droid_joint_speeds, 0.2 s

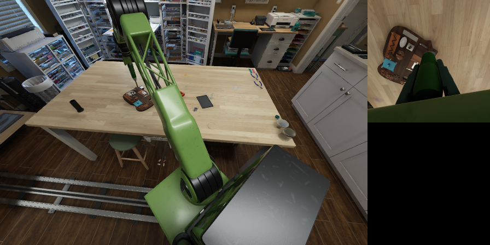R joints 10 48 73 0 59 -64, 1012 -162 168, 1 0 -100, 81 -58 1, 37. Torso joints 555. Base. Camera -3 146 710, 48 -41 -78, -65 -76 0

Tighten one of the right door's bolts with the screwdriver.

[0.00, 0.01, 0.00, 0.00, -0.01, 0.00, 0.72, -0.001, 0.000, 0.000, 0.00]
